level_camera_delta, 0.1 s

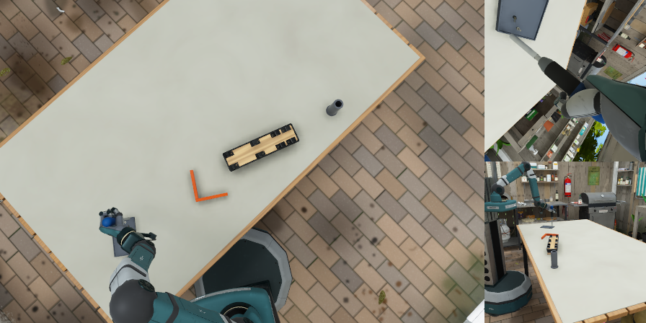R -465 1192 -21, -28 26 92, -91 24 -34, 0, tips 36 63 103, 20 35 71, 5 36 69. Base. Camera 1386, 1 99 11, 100 -1 0

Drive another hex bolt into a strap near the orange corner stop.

R500500499499500500500t498502499i501511488m501509485 B500500500
